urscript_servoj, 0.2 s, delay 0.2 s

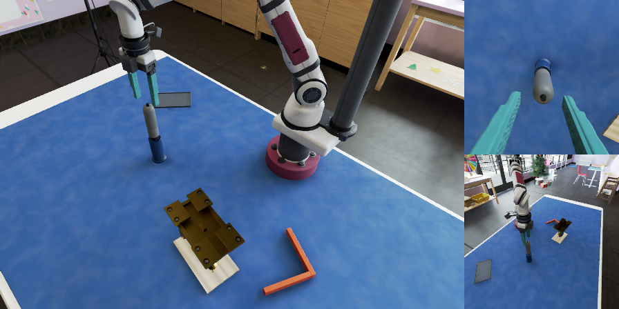R joints 47 26 83 -24 83 -84, 294 -321 242, 1 -2 -100, -23 97 -2, 52. Camera 628 296 724, -51 -46 -73, -68 73 2
servoj([0.8253, 0.4465, 1.4559, -0.4257, 1.4552, -1.4655])
rq_move(88)

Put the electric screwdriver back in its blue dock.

servoj([0.8244, 0.4469, 1.4332, -0.4378, 1.4866, -1.4744])
